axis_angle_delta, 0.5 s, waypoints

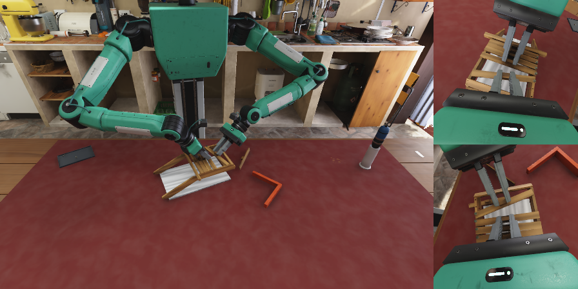R 475 -16 100, -11 59 -80, 98 19 0, 17. L 462 36 100, 29 -75 -59, -93 -36 0, 17. Base. Camera 1194 -165 700, -77 21 -60, 25 97 1

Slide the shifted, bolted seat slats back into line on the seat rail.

right position: 0.1 0.1 -0.2; rotation: -0.72 -0.69 -0.09 0.5; gripper: 0.9
left position: -0.1 0.1 -0.9; rotation: 0.88 0.41 -0.23 1.5; gripper: 0.0
base: 0.0 0.0 0.0
